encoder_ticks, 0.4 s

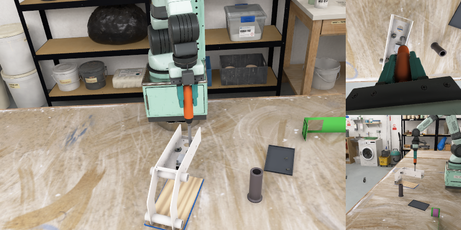R joints -14 14 -1 117 0 49 4, 388 59 1077, 1 0 -100, -16 99 0, 30. Camera 1247 88 1579, -84 -8 -54, -4 100 -8
1889,2212,2035,3374,2050,2601,2092,30

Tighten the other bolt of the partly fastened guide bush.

1888,2216,2036,3378,2050,2592,2093,0
